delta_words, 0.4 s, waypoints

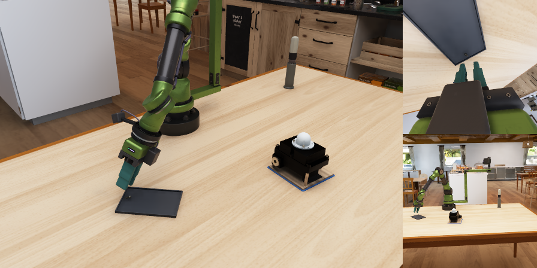R -186 502 679, -42 90 -11, -30 -25 -92, 19. Camera 553, 0 48 88, 100 0 0

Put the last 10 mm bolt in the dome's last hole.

R right 3 down 3 near 3 tipaway 7 ccw 17 tipleft 19
